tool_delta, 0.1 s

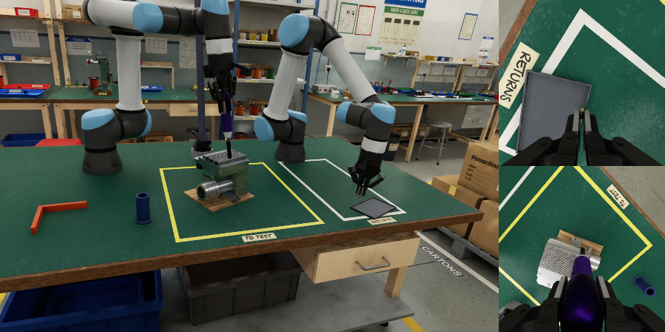R -61 202 1027, 14 99 -1, -44 6 -90, 34. L 424 475 1060, -6 100 1, -81 -5 59, 3. Camera 544, 2 36 93, 100 -7 0

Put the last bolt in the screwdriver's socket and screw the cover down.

R498484501510528500467 L528535485491506517497
